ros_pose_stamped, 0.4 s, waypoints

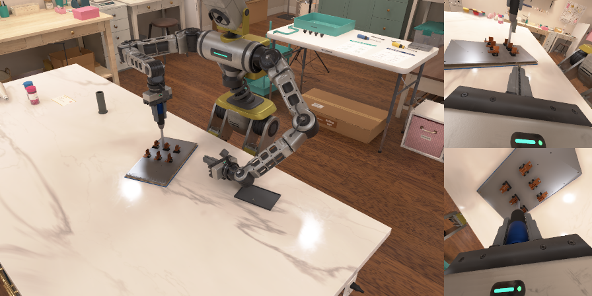R 385 -92 932, 0 3 -100, 100 -5 0, 31. L 360 149 818, -9 -99 -12, -100 9 0, 2. Base. Camera 1246 1035 1683, -62 -56 -54, -67 74 0
right_pose: {position: {x: 0.3850, y: -0.0920, z: 0.9318}, orientation: {x: -0.725, y: -0.689, z: -0.010, w: 0.009}}
right_gripper: {position: 0.0310}
left_pose: {position: {x: 0.3603, y: 0.1490, z: 0.8177}, orientation: {x: 0.508, y: -0.552, z: 0.446, w: 0.488}}
left_gripper: {position: 0.0017}
base: {forward: 0.0000, left: 0.0000, turn_left: 0.000}

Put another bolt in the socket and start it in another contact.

right_pose: {position: {x: 0.3846, y: -0.0913, z: 0.9293}, orientation: {x: -0.725, y: -0.688, z: -0.006, w: 0.008}}
right_gripper: {position: 0.0000}
left_pose: {position: {x: 0.3602, y: 0.1488, z: 0.8172}, orientation: {x: 0.513, y: -0.548, z: 0.443, w: 0.490}}
left_gripper: {position: 0.0000}
base: {forward: 0.0000, left: -0.0001, turn_left: 0.000}
